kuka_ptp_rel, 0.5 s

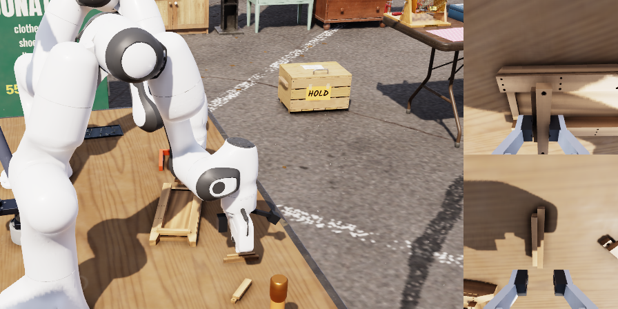R joints 11 19 2 143 -2 18 19, 512 -254 59, 0 0 -100, -7 -100 0, 26. L joints -15 29 43 135 -40 32 -138, 468 96 66, -3 2 -100, -33 -94 -1, 15. Camera 110 -1511 940, 26 86 -43, 96 -28 2

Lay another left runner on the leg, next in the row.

L: PTP_REL {A1 13.00, A2 3.71, A3 0.49, A4 -5.06, A5 -0.08, A6 3.29, A7 12.72}
L: GRIP(0.1)
